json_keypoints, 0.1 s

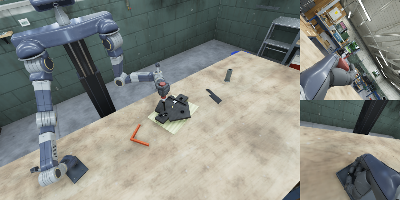R 395 -348 -1, -18 -24 -96, -82 57 1, 2, tips 18 34 106, 19 59 108, 7 43 74, -10 40 66, -21 39 59. L 468 276 311, 46 -88 15, -88 -47 -10, 0, tips 36 -63 103, 20 -35 72, 6 -34 71, -9 -31 65, -22 -30 63. Base. Camera 1007 -14 829, -67 30 -68, 51 85 -12
{"right": {"points": [416.0, -319.7, 113.6, 403.6, -354.3, -1.1, 385.8, -341.9, -0.9], "thumb": [17.9, 34.2, 106.4], "index": [18.6, 58.7, 108.3], "middle": [6.7, 43.1, 74.0], "ring": [-9.9, 40.3, 66.0], "little": [-21.1, 39.1, 59.4]}, "left": {"points": [412.8, 381.0, 293.4, 458.7, 270.9, 310.2, 476.3, 280.4, 312.2], "thumb": [35.9, -62.8, 102.5], "index": [19.7, -34.8, 71.6], "middle": [5.6, -33.8, 70.6], "ring": [-8.7, -30.7, 65.1], "little": [-21.6, -29.9, 62.6]}, "base": [0.0, 0.0, 0.000]}

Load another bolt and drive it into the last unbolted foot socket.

{"right": {"points": [414.5, -320.3, 111.0, 401.1, -354.1, -3.8, 384.7, -342.7, -3.5], "thumb": [17.7, 37.3, 106.3], "index": [18.6, 53.6, 108.3], "middle": [6.6, 43.6, 73.5], "ring": [-9.9, 40.1, 66.0], "little": [-20.9, 39.1, 59.4]}, "left": {"points": [412.8, 380.5, 294.7, 458.6, 270.2, 310.7, 476.6, 279.9, 312.8], "thumb": [34.2, -65.4, 101.3], "index": [21.1, -43.9, 56.2], "middle": [5.2, -45.8, 58.6], "ring": [-10.5, -43.6, 53.6], "little": [-21.4, -38.9, 47.5]}, "base": [-0.1, -0.1, 0.000]}
